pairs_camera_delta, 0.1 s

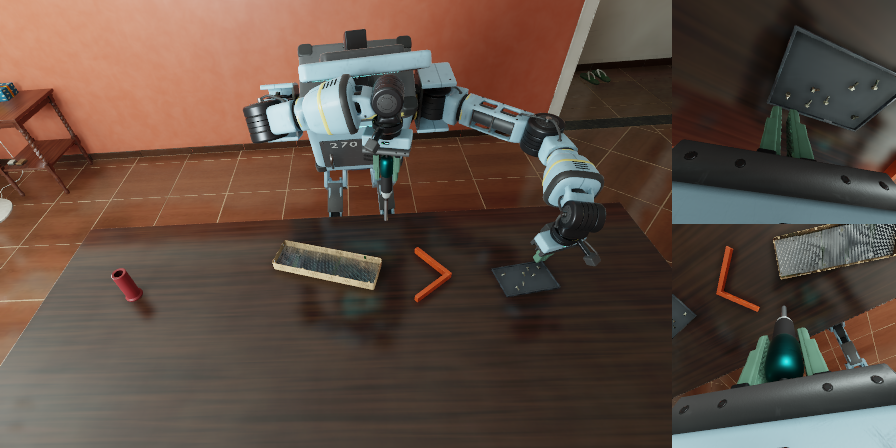R 128 -125 968, 8 72 69, -96 -13 25, 34. L 565 90 1058, 0 52 85, -96 25 -15, 8. Base. Camera 887, -8 -72 -69

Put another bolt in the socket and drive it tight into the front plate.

R: position x=+0 y=-1 z=+0 rotation rx=-0.1 ry=+0.0 rz=+0.0 grip=-15 | L: position x=+0 y=+1 z=+1 rotation rx=+0.0 ry=+0.0 rz=+0.1 grip=+1
